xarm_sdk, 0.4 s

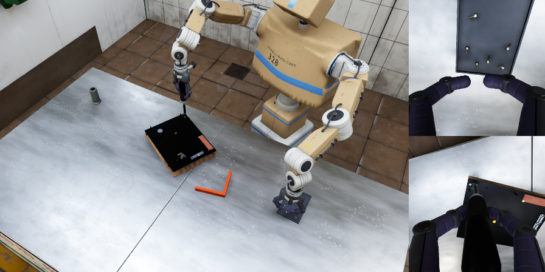R 489 -255 196, 0 1 -100, -5 100 1, 22, tips 0 -19 145, 0 20 146. L 501 417 36, 0 0 -100, -45 89 0, 15, tips 0 16 130, 0 -16 130. Base. Camera 1196 727 1270, -43 -50 -75, -76 65 0
right.set_servo_cartesian([489.2, -255.0, 196.0, 179.3, -0.1, -176.9])
right.set_gripper_position(149)
right.move_thumb(0.0, -18.8, 144.9)
right.move_index(0.0, 19.9, 146.2)
left.set_servo_cartesian([500.9, 417.0, 35.8, 180.0, -0.1, -153.3])
left.set_gripper_position(103)
left.move_thumb(0.0, 16.3, 129.6)
left.move_index(0.0, -15.5, 130.5)
base.move(0.0, 0.0, 0.0)

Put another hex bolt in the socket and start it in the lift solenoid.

right.set_servo_cartesian([489.2, -254.9, 196.9, 179.3, -0.1, -176.9])
right.set_gripper_position(46)
right.move_thumb(0.0, 9.5, 130.4)
right.move_index(0.0, -20.2, 123.2)
left.set_servo_cartesian([498.2, 416.3, 35.1, 180.3, -0.1, -162.3])
left.set_gripper_position(31)
left.move_thumb(0.0, 13.0, 128.5)
left.move_index(0.0, -11.1, 128.5)
